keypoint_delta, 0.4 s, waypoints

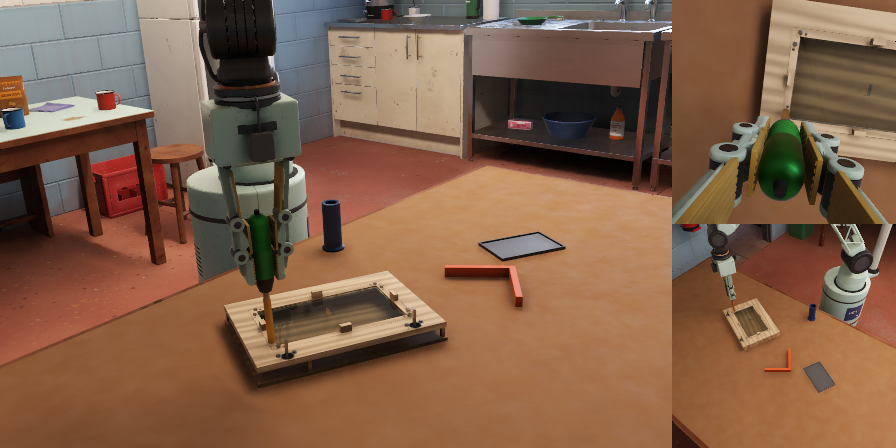R -128 407 943, 0 100 0, 94 0 35, 31. Base. Camera 574, -2 35 94, 100 5 0

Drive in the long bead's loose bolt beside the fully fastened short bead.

R500498500510499503490500495 B500500500
